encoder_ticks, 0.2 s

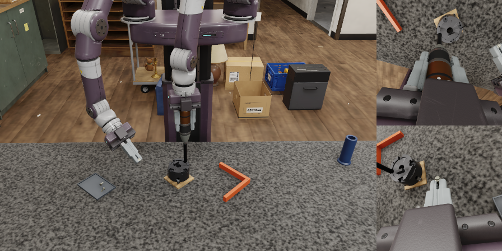R joints 27 72 54 56 -77 -52 15, 427 -184 91, 50 61 -62, 62 -75 -23, 3. L joints -31 51 25 85 -1 19 40, 406 -23 209, -1 1 -100, 13 -99 -1, 37. Torso joints 911. Base. Camera 1277 -32 748, -85 2 -53, 2 100 0
2356,2870,2658,2682,1176,1455,2222,3,1690,2631,2336,3009,2041,2267,2498,37,911,0,0,2048

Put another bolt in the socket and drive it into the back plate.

2374,2952,2641,2628,1040,1328,2136,0,1691,2640,2340,3005,2049,2257,2488,27,911,0,0,2048
